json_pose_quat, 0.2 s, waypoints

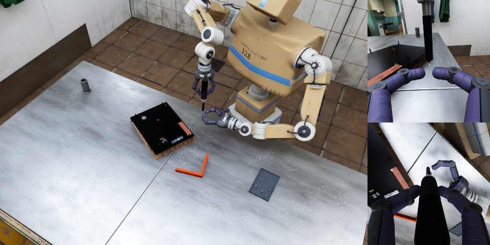R 399 -56 227, 1 5 -100, -82 57 2, 22, tips 0 -19 145, 0 20 146. L 399 -48 85, 34 -94 -4, -94 -34 -2, 9, tips 0 13 130, 0 -13 131. Base. Camera 1196 727 1270, -43 -50 -75, -76 65 0
{"right": {"position": [0.399, -0.056, 0.227], "rotation": [0.014, -0.465, 0.885, 0.019], "gripper": 0.022, "thumb": [0.000, -0.019, 0.145], "index": [0.000, 0.020, 0.146]}, "left": {"position": [0.399, -0.048, 0.085], "rotation": [0.392, 0.588, -0.418, 0.571], "gripper": 0.009, "thumb": [0.000, 0.013, 0.130], "index": [0.000, -0.013, 0.131]}, "base": [0.000, 0.000, 0.000]}

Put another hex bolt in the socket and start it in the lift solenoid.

{"right": {"position": [0.402, -0.068, 0.230], "rotation": [0.019, -0.465, 0.885, 0.017], "gripper": 0.007, "thumb": [0.000, 0.008, 0.132], "index": [0.000, -0.021, 0.122]}, "left": {"position": [0.401, -0.026, 0.094], "rotation": [0.337, 0.576, -0.478, 0.571], "gripper": 0.010, "thumb": [0.000, 0.014, 0.130]}}
